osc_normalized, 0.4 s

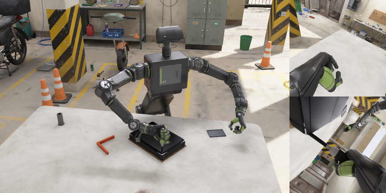R 578 -203 182, 96 27 -11, -28 96 -9, 0, tips 35 63 103, 20 36 69, 6 34 70, -9 31 64, -22 32 60. L 504 267 90, 10 -79 -61, -96 -23 13, 2, tips 18 -35 106, 18 -60 108, 6 -43 74, -10 -40 66, -21 -39 60. Base. Camera 1748 -711 1147, -84 27 -47, 31 95 -1

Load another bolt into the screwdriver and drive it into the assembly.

[0.006, -0.015, -0.015, 0.000, 0.000, 0.000, 1.00, 0.000, 0.000, 0.000, 0.000, 0.000, 0.000, 0.000, 0.000, 0.000, 0.009, 0.000, 0.000, 0.000, 0.000, 0.000, 0.000, 0.000, 0.000, 0.000, 0.000, 0.000, 0.97, 0.000, 0.000, 0.000, 0.000, 0.000, 0.000, 0.000, 0.000, 0.000, 0.000, 0.000, 0.000, 0.000, 0.000, 0.000, 0.000, 0.000, 0.000]
